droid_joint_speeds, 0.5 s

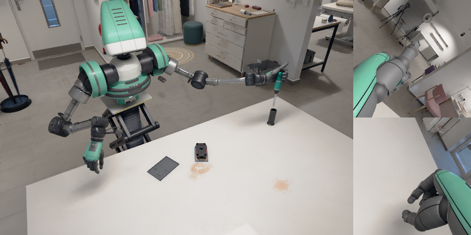R joints 6 48 1 130 14 -105 68, 428 -381 882, 2 -4 -100, 63 -78 5, 5, tips 15 32 124, 15 62 126, 6 44 74, -9 40 66, -21 39 59. L joints 55 39 -5 58 140 45 -26, 679 684 1108, 92 38 0, 38 -92 0, 0, tips 65 -96 79, 22 -52 79, 5 -50 81, -12 -49 81, -30 -55 82. Torso joints 230. Base. Camera 1316 -553 1738, -67 47 -58, 60 80 -4

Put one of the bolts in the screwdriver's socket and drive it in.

[0.00, 0.00, 0.00, 0.00, 0.00, 0.00, 0.00, 0.94, 0.000, 0.000, 0.000, 0.000, 0.000, 0.000, 0.000, 0.000, 0.000, 0.000, 0.000, 0.000, 0.000, 0.000, 0.000, 0.00, 0.00, 0.00, 0.00, 0.00, 0.00, 0.00, 1.00, 0.000, 0.000, 0.000, 0.000, 0.003, -0.001, 0.000, 0.003, -0.003, 0.000, 0.002, -0.003, 0.002, 0.003, -0.003, 0.000, 0.000, 0.000, 0.000]
